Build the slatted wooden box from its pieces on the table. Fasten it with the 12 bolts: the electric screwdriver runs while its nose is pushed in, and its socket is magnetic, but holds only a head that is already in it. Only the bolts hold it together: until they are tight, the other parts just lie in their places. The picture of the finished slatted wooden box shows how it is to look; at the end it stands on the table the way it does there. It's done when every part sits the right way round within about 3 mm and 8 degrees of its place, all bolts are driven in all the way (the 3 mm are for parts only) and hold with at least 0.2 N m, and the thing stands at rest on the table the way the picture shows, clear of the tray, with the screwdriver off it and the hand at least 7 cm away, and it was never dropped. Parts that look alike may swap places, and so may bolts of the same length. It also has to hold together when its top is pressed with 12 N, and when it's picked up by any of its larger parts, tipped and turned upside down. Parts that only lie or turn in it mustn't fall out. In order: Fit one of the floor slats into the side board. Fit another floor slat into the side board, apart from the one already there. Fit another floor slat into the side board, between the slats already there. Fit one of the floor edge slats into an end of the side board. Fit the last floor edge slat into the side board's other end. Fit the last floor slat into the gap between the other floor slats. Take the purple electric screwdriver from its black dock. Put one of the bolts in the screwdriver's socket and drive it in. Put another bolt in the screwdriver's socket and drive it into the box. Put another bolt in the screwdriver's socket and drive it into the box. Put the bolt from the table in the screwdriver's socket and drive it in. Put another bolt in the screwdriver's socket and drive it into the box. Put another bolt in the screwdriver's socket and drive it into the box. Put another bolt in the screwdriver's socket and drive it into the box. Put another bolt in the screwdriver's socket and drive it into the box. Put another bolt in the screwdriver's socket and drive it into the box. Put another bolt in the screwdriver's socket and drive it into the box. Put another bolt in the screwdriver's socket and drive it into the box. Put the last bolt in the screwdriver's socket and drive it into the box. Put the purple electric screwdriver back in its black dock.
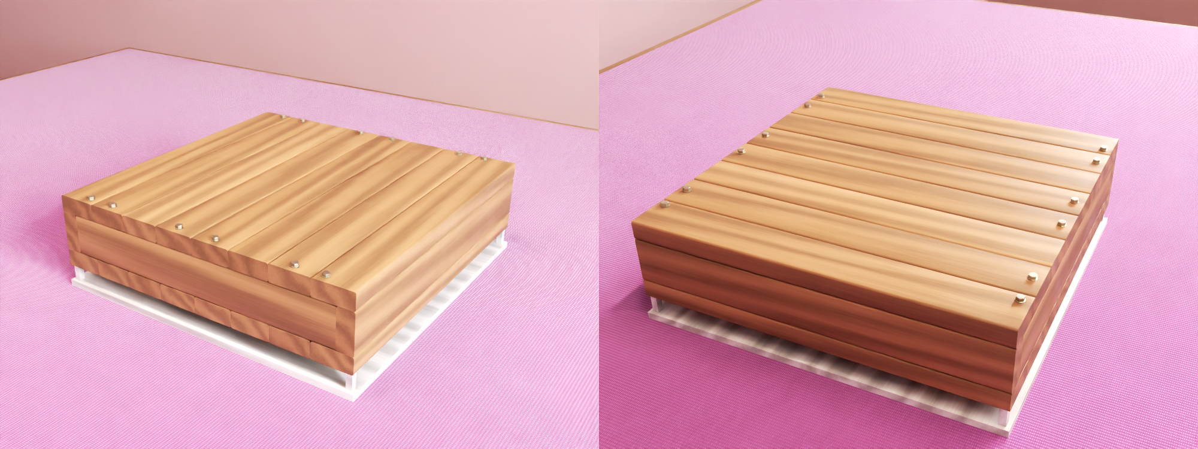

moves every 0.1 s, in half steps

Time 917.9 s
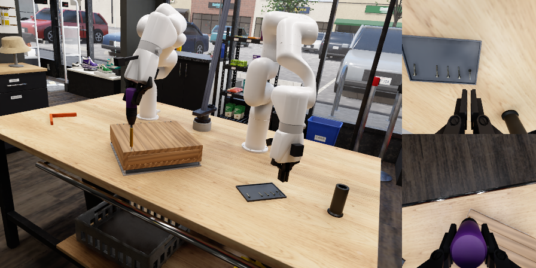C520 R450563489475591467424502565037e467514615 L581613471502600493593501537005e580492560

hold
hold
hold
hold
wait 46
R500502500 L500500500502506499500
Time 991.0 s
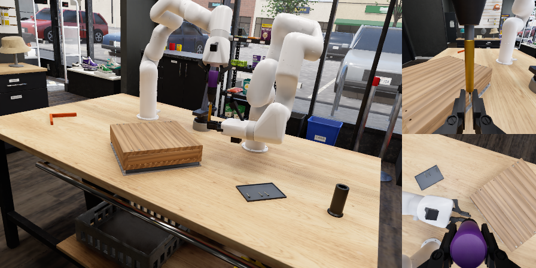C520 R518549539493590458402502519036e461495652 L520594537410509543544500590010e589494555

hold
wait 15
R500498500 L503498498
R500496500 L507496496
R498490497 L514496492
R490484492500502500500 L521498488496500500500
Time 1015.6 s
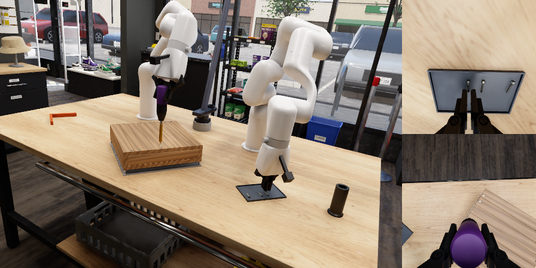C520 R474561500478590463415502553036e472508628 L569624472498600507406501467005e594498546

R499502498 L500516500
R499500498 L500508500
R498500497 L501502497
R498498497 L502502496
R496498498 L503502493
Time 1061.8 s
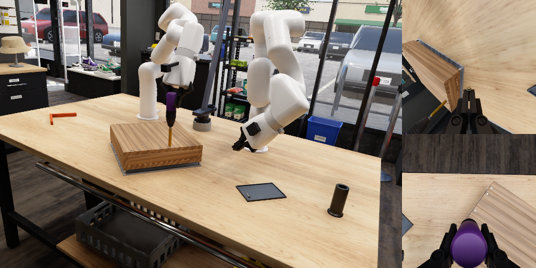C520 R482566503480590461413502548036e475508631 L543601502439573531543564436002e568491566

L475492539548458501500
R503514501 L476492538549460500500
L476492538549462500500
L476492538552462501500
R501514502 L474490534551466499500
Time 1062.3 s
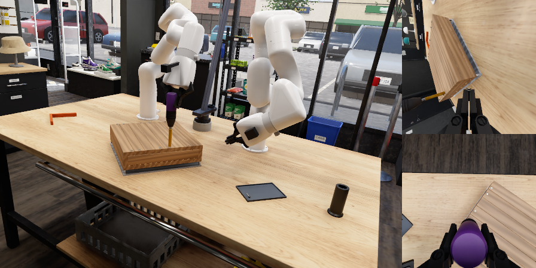C520 R482567503480590461413501549036e475508631 L537599512427557537558581489002e568491566

L474490534553468498500
R501514502 L474492534555470497500
L475494539557470498500
R502514503 L475494539559472497500
L476494538558476495500
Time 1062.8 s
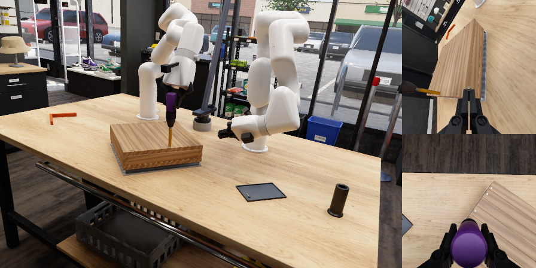C520 R482567504480590461413502549036e475508631 L530597521418540541556571544002e572491564

L478494537558478495500
R501514502 L477494540561480496500
L479494539561482496500
L480494536560484494500
L479494534558486495500e551508480
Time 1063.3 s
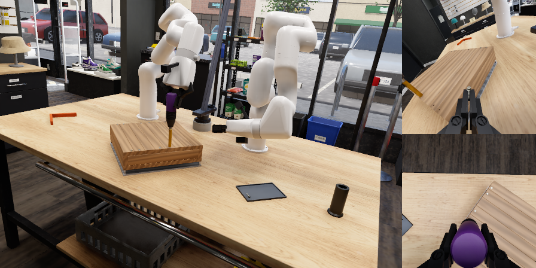C520 R482567504480590461413502548036e475508631 L524596531412521543548532581002e581492560

L478494532556490496500
R501514502 L482494528545492496500
L486494523535494495500
L490496515524496497500
L494498509516498500500
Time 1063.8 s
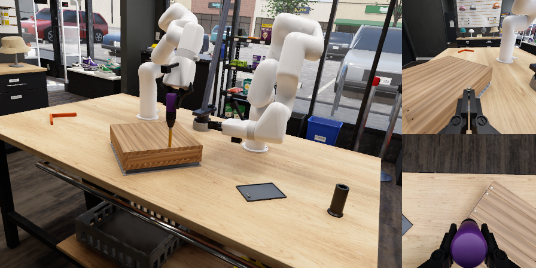C520 R482567504480590461413502548036e475508631 L520594536410509543543502590002e590494556

hold
hold
hold
hold
hold
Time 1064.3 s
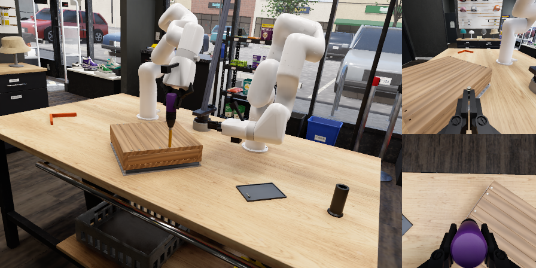C520 R482567504480590461413502548036e475508631 L520594537410508543543500590002e591494555

hold
hold
hold
hold
hold
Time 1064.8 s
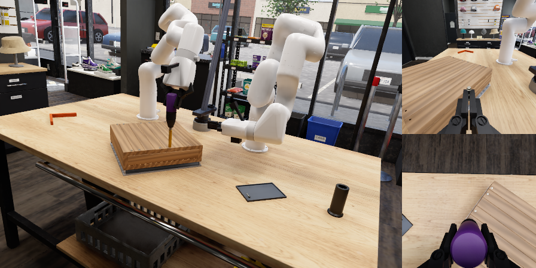C520 R482567503480590461412502548036e475508631 L520594537410508543543500590002e591494555

hold
R501512502
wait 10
R499508503
R499504503
R501494506
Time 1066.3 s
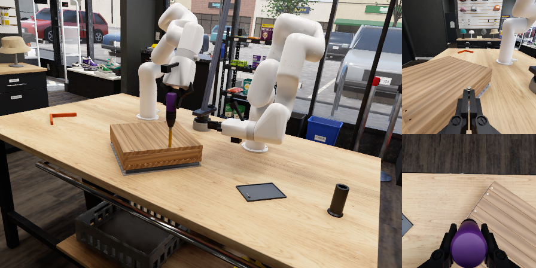C520 R482567503480590461413502548036e475508631 L520594537410508543543500590002e591494555

R505482509501498502500
R516462514503496501500
R524440520504494500500
R537434529502490499500e488482523
R548442544500486500500
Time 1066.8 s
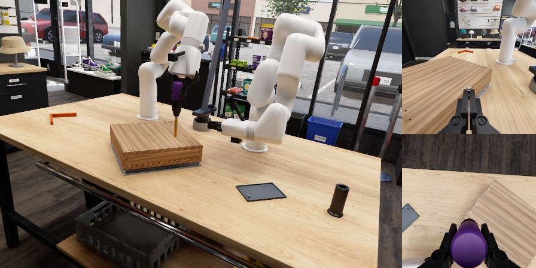C520 R486558508482590461410501544036e473505635 L520594537410508543543500590002e591494555

R556448553500486500500
R559454562500484500500e481474546
R565468568500484500500
R574472572498482501500
R573474570501484502500
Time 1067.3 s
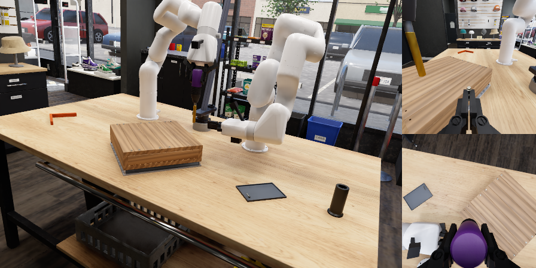C520 R504547526488590457404501529036e467499647 L520594537410508543543500590002e592494555

R568474566501486502500e481486530
R559478558500488500500
R546484545500488500500
R532490530500492500500
R525494522500494500500e501500509
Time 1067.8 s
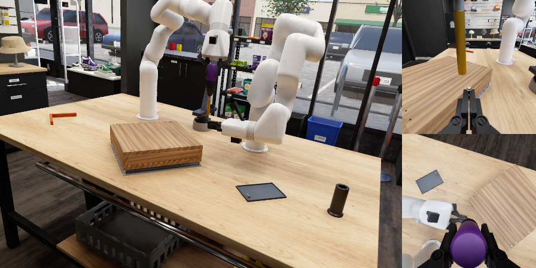C520 R517543538492590456402501520036e462496652 L520594537410508543543500590002e591494555

R514498512
hold
hold
hold
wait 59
R501500502
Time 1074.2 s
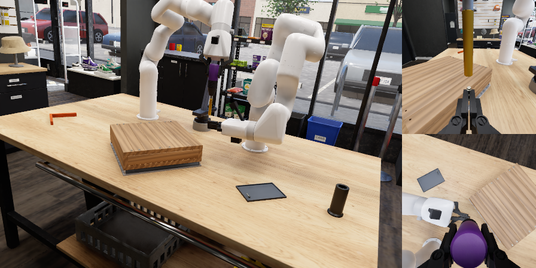C520 R518543539492590456402501519036e463496653 L520594537410508543543500590002e591494555

R501506502
R500514500
R498520501
R499518503
R499514503
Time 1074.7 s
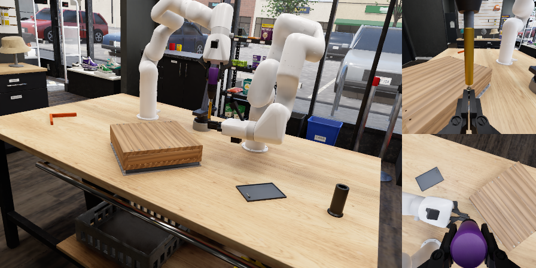C520 R517546539492590457402501519036e462496653 L520594537410508543543500590002e591494555

R500510500
R502508499
R502506499
R500508500
R500508500
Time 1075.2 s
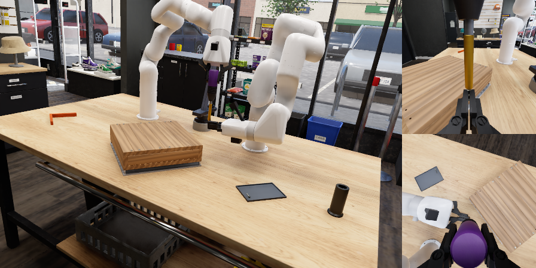C520 R518548539492590456402501519036e463496653 L520595537410509543543500590002e591494555

R500510500
R500510500
hold
R498510501
R498510501
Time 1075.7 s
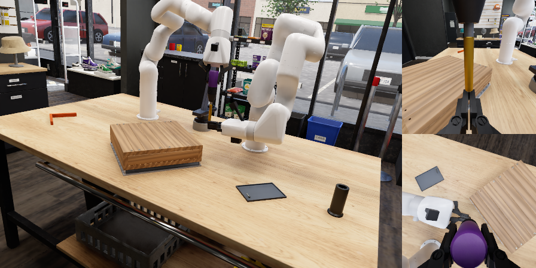C520 R518549539493590456402501519036e463496653 L520595537410509543543500590002e591494555

hold
R500510500 L500496500
hold
R500510500
R500508500
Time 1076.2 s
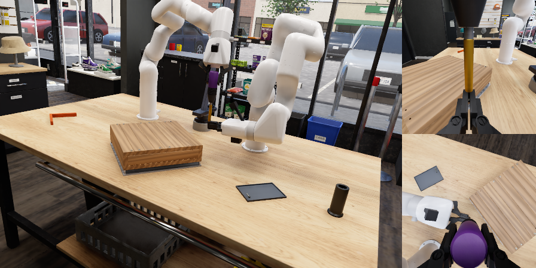C520 R518550539492590456402501519036e463496653 L520595537410509543544500590002e591494555

R500504500
R498500501
R498498501
R498498501
hold
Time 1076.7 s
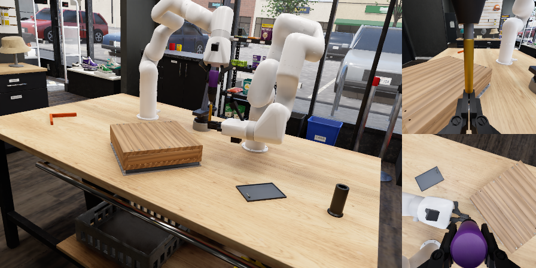C520 R518549539492589456402501519036e463496653 L520594537410508543543500590001e591494555

hold
hold
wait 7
Re493498492
Re482494485
Re478494483
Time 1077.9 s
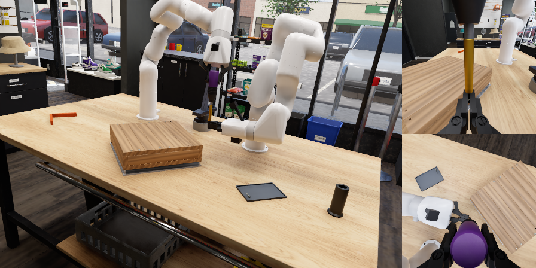C520 R518549539492589456402501519036e461495652 L520594537410509543543500590001e591494555

hold
hold
hold
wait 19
L500500500500500500514
L500500500500500500504
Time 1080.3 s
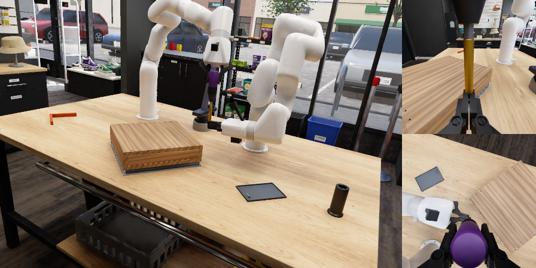C520 R518549539493589456402501519036e459495651 L520594537410509543543500590001e591494555

hold
hold
hold
hold
L502498499
R497498499 L505498497
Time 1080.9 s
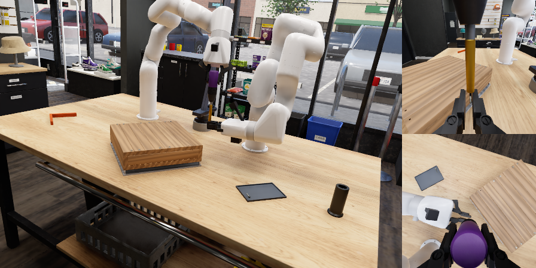C520 R518549539493590457402501519036e459495650 L520595537410509543543500590010e591494555

R496496498 L511498495
R492490491 L518498491498500501500
R488484484501504502500 L527498486491502501500
R485480472500506500500 L531498481480502503500
R476486461499508498500 L535496481472504503500
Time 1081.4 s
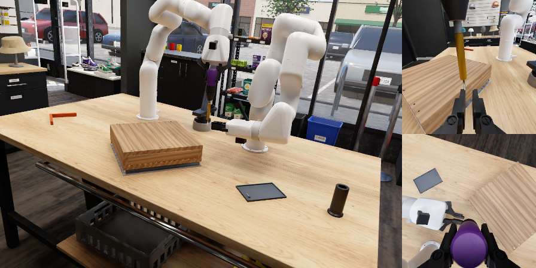C520 R516547536491590457402501521036e461496649 L525594534410511543544507590010e590494557

R461494444499510498500 L537498475461508505500
R453500435499512498500 L533500470452510506500
R452516433498514501500 L528504469445514505500
R455526434498514501500 L521508469439516507500
R461534444498512501500 L518510468439518507500
